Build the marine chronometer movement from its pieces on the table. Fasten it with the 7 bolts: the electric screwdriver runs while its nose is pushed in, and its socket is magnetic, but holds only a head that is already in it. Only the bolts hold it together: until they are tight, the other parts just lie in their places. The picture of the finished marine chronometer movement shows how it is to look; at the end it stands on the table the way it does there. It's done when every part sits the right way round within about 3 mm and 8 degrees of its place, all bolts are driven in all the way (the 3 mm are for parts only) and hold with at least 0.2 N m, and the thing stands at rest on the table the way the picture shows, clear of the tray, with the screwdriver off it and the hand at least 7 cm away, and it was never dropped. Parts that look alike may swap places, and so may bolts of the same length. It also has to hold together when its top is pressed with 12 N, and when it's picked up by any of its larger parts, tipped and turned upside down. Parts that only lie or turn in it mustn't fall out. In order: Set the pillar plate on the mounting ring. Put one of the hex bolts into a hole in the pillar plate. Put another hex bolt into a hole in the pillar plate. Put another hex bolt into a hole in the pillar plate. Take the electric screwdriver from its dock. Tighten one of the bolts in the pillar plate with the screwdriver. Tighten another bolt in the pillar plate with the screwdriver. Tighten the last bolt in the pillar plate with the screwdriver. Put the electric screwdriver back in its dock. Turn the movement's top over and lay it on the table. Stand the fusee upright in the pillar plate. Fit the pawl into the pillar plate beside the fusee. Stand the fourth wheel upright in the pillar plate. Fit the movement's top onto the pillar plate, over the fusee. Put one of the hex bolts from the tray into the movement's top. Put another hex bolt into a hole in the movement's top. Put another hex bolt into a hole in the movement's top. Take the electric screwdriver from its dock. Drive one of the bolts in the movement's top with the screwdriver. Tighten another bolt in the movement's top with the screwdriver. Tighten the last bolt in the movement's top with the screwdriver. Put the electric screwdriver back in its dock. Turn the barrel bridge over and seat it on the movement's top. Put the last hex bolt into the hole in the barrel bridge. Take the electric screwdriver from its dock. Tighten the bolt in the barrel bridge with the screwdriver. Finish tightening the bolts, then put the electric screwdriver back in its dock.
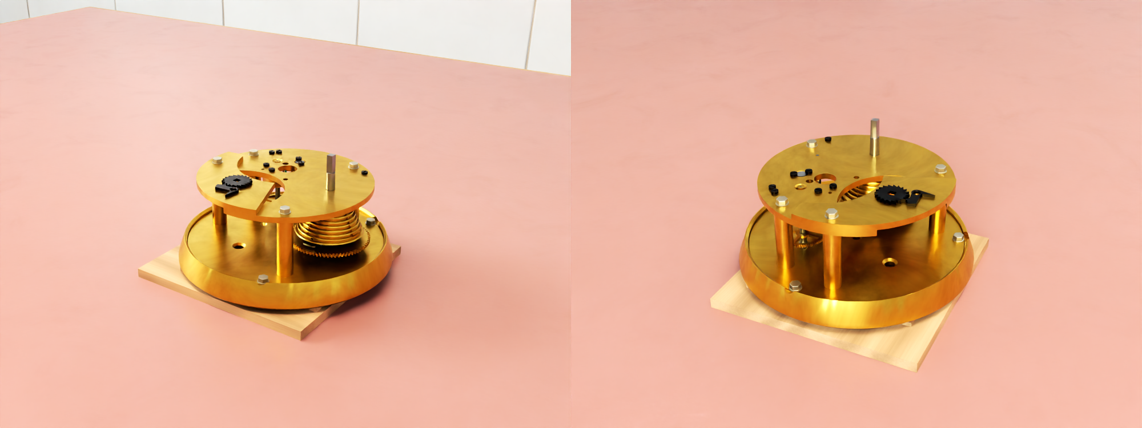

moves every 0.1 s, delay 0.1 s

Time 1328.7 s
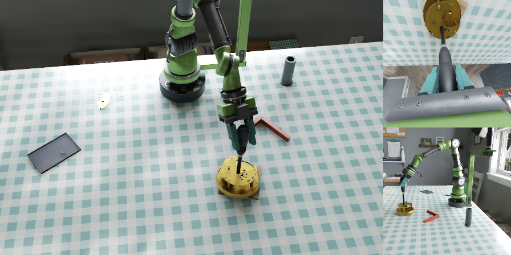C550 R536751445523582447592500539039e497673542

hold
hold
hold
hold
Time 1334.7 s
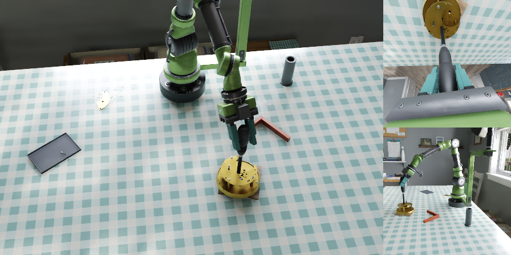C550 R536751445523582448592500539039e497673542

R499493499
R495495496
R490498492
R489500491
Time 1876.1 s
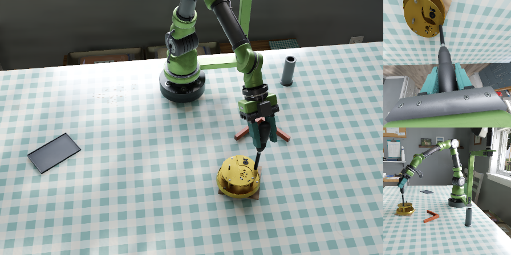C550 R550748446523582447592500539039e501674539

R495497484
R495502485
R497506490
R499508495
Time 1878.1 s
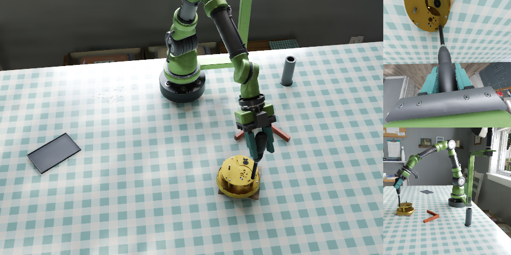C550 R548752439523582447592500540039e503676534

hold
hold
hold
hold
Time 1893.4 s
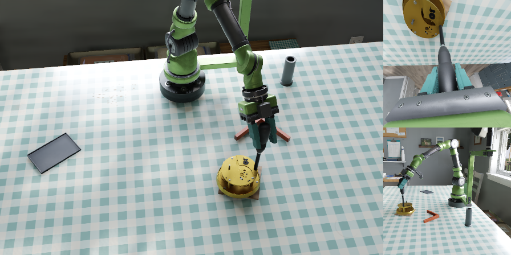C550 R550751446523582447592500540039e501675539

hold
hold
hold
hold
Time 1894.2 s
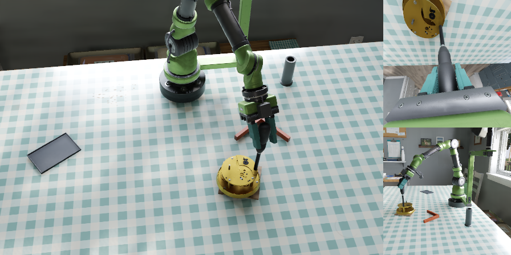C550 R550751446523582447592500540039e501675539

hold
hold
hold
hold
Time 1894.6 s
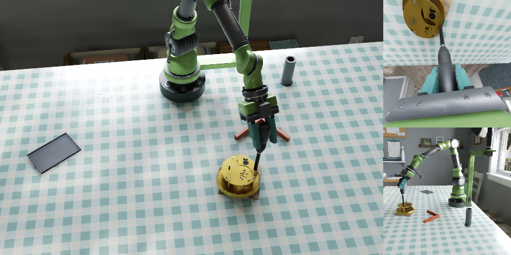C550 R550751446523582447592500540039e501675539

hold
hold
hold
hold
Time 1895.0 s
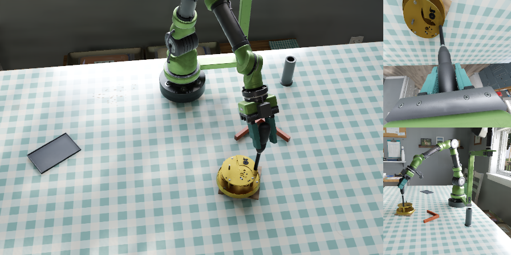C550 R550751446523582447592500540039e501675539

hold
hold
hold
hold
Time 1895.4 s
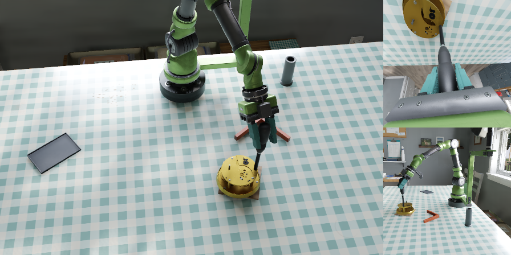C550 R550751446523582447592500540039e501675539

hold
hold
R500503501
R500501500
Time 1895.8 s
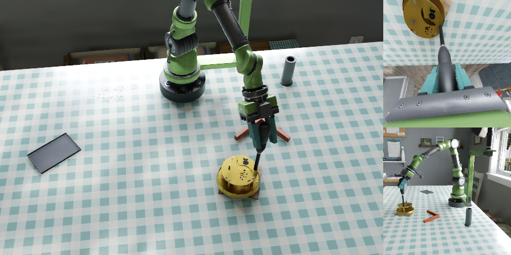C550 R550751446523581447592500540039e501674539

R500499500
R500494499
R499490497
R497487491
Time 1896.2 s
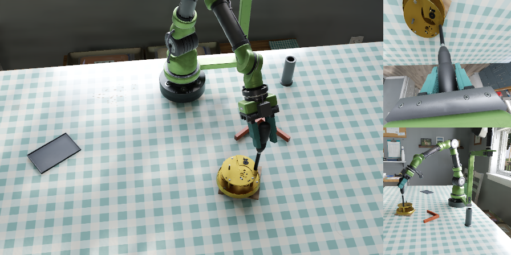C550 R550750446523582447592500539039e501674539

R495492486
R495498484
R496503485
R497507491
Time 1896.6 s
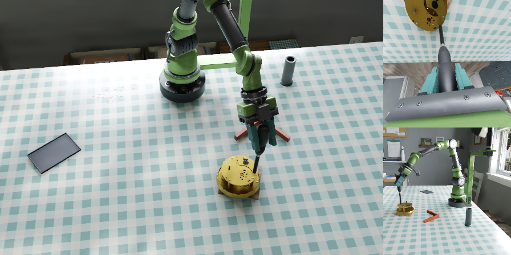C550 R548748440523582447592500539039e501675537

R498507497
R499506500
R500505500
R500503500
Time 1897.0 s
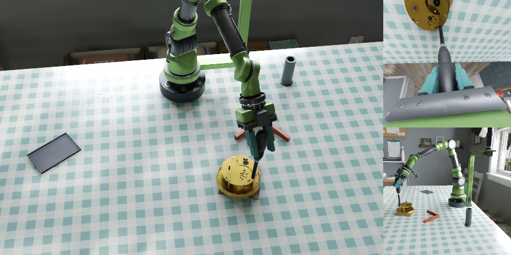C550 R548751438523582447592500539039e502676534

R499503500
R499504501
R500505500
R500506500
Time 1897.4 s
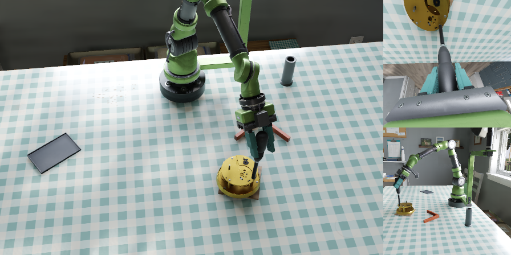C550 R548751438523582447592500540039e502676534

R499506500
R499506501
R500506501
hold
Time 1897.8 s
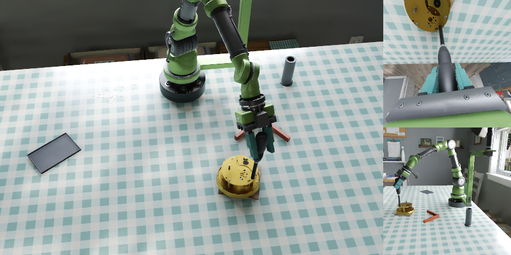C550 R548752439523582447592500540039e502676534

hold
hold
hold
hold
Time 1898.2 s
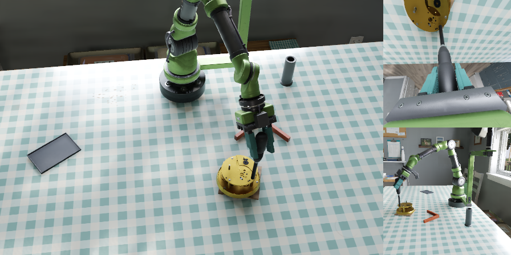C550 R548752439523582447592500540039e503676534

hold
hold
R500503500
R500501500
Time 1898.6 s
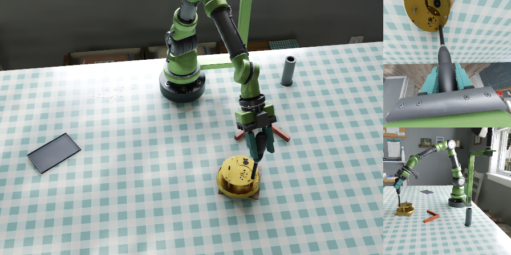C550 R548752439523582447592500540039e503676534

R500500499
R500500499
R500500500
hold
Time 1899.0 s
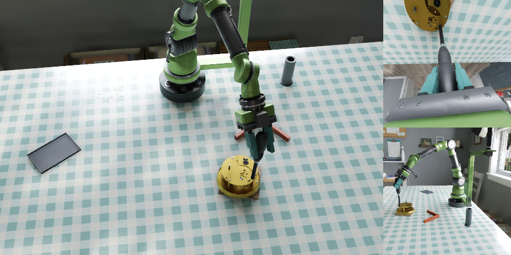C550 R548752438523582447592500539039e502676534

R500501500
R500502499
R500503499e504501500
R500504500
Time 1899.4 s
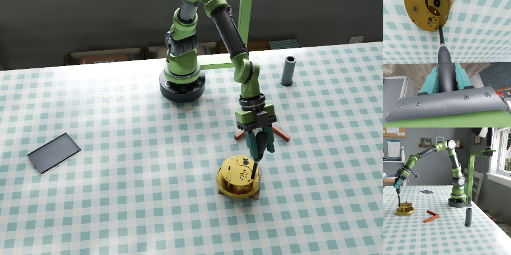C550 R548752438523582447592500539039e502676534

R500505500
hold
R500504500
hold
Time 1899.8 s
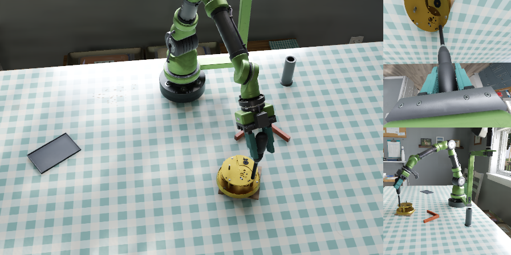C550 R548752438523582447592500540039e503676534

R500504500
hold
hold
hold
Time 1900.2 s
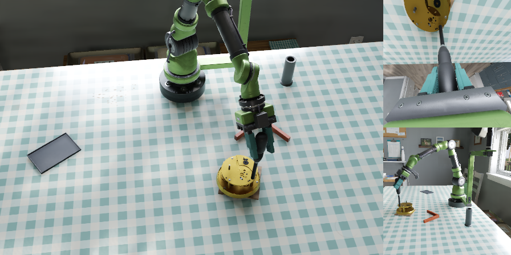C550 R548752438523582447592500540039e503676534

hold
hold
hold
hold
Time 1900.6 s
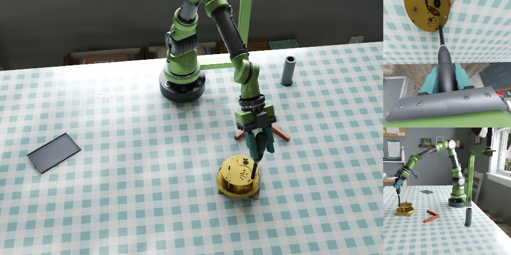C550 R548752438523582447592500540039e503676534

hold
hold
hold
hold
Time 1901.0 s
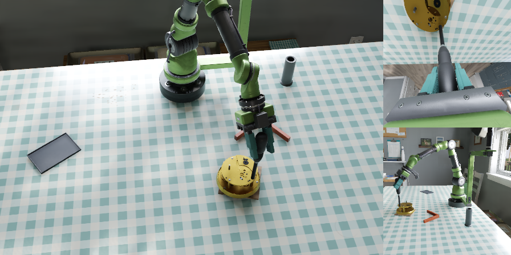C550 R548752438523582447592500540039e503676534

hold
hold
hold
hold
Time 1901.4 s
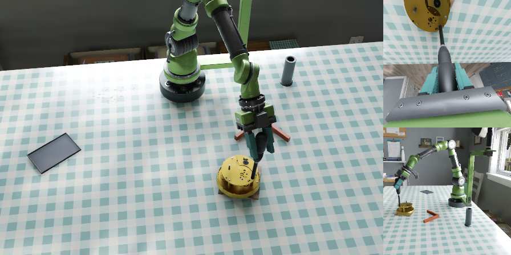C550 R548752438523582447592500540039e503676534

hold
hold
hold
hold
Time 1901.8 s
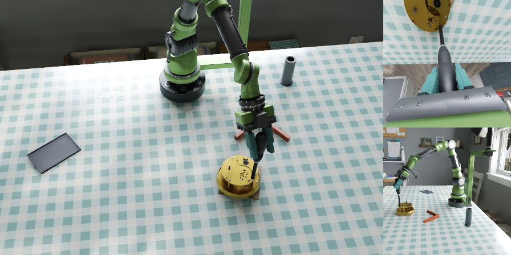C550 R548752438523582447592500540039e503676534

hold
hold
hold
hold
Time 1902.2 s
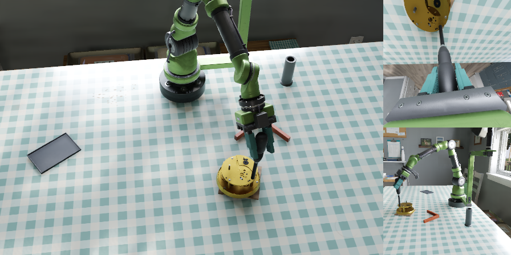C550 R548752438523582447592500540039e503676534

hold
hold
hold
R500502500
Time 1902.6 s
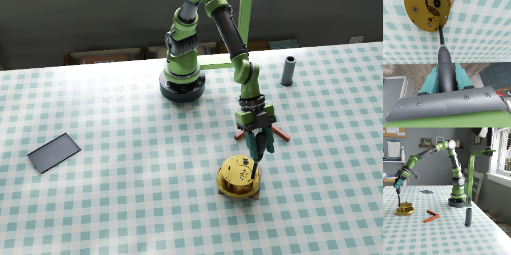C550 R548752438523582447592500540039e503676534

R500500500
R500495500
R500490500
R501487504
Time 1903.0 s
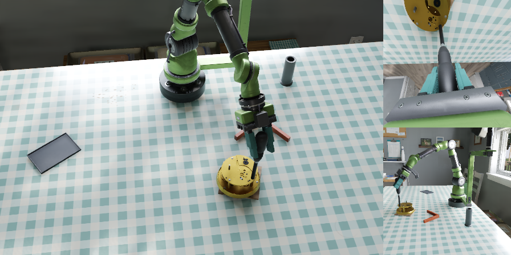C550 R548751439523582447592500539039e503676534

R503489509
R505494514
R506498517
R506503514
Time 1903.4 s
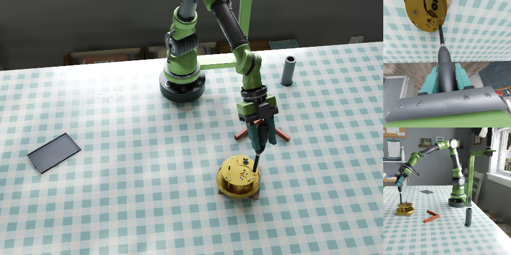C550 R549747443523582447592500539039e502675538

R503506508
R501507504
R501505501
R501504500
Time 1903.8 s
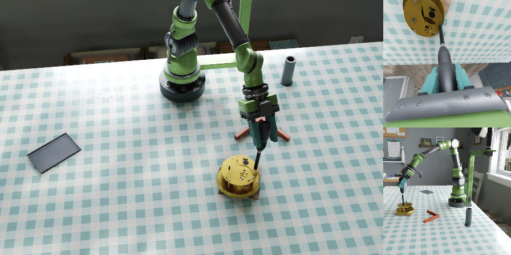C550 R550750446523582447592500539039e501674540

R500503500
R500503501
R500503501
R500504500
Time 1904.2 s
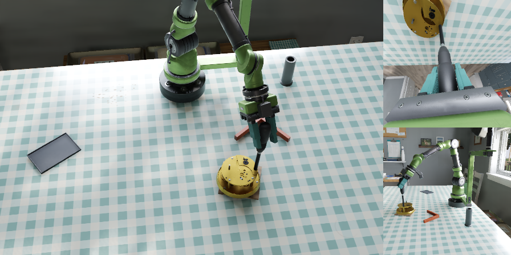C550 R550751446523582447592500539039e502675539

R500505500
hold
R500504500
hold
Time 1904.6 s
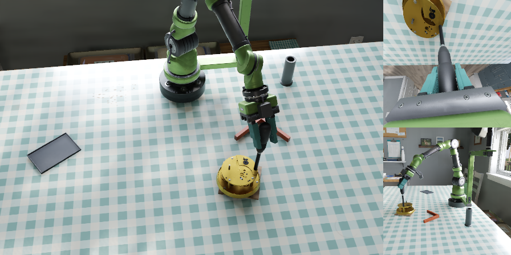C550 R550751446523582447591501541039e502675539

hold
hold
hold
hold
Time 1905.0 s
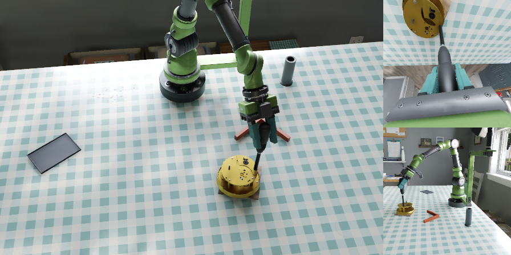C550 R550751446523582447592500540039e502675539

hold
hold
R500503500
R500501500
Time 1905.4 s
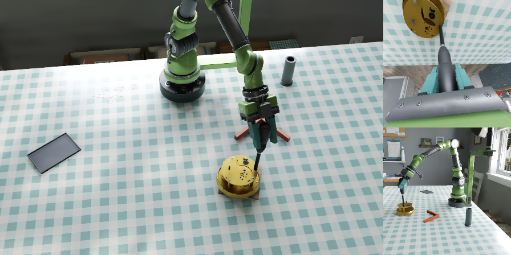C550 R550751446523582447592500540039e502675539

R500500500
R500500500
R500500500
hold
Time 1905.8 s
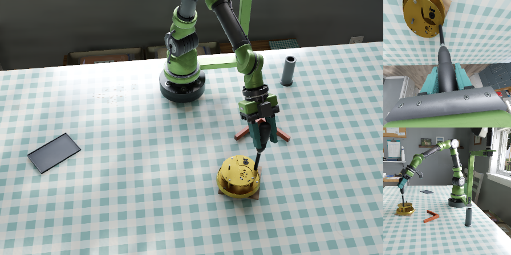C550 R550751446523582447592500540039e502675539

hold
R500502500
R500503500
R500504500
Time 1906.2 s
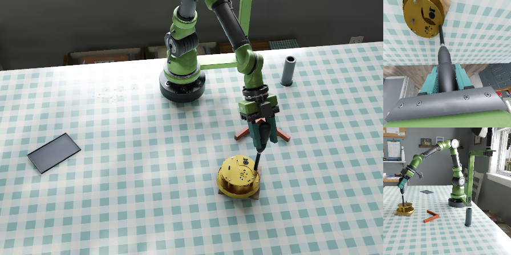C550 R550751446523582447592500540039e502675539

R500504500
R500504500
R500505500
hold
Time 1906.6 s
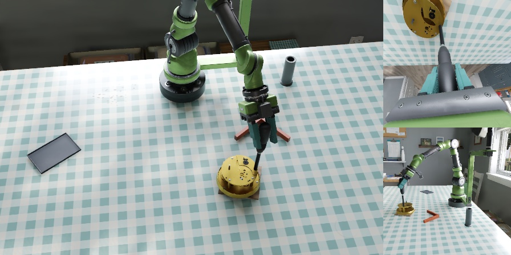C550 R550751446523582447591500541039e502675539

hold
hold
hold
hold
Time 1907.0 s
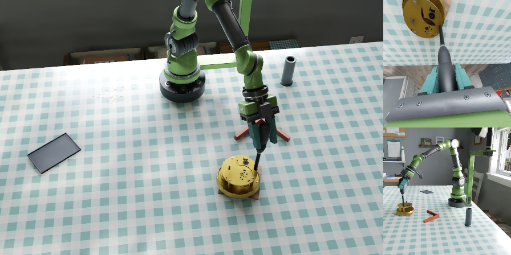C550 R550751446523582447592500540039e502675539

hold
hold
hold
hold
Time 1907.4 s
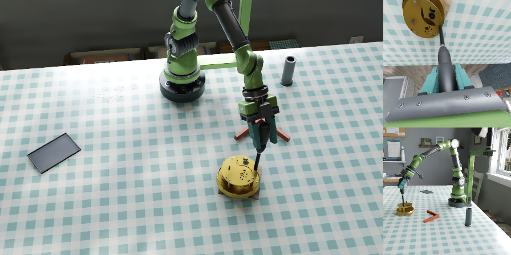C550 R550751446523582447592500540039e502675539

hold
hold
hold
hold
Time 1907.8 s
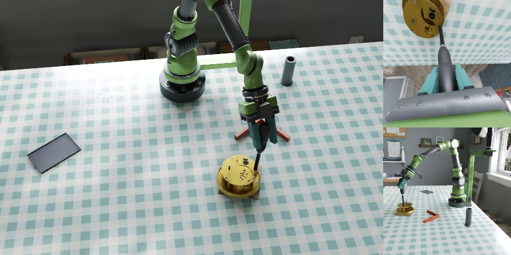C550 R550751446523582447592500539039e502675539

hold
hold
hold
hold
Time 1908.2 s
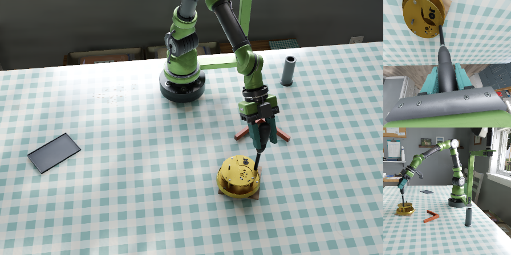C550 R550751446523582447592500539039e502675539

hold
hold
hold
hold
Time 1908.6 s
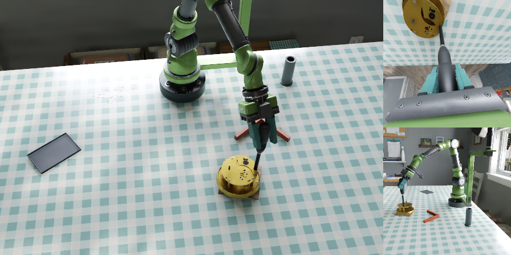C550 R550751446523582447592500539039e502675539

hold
hold
hold
hold
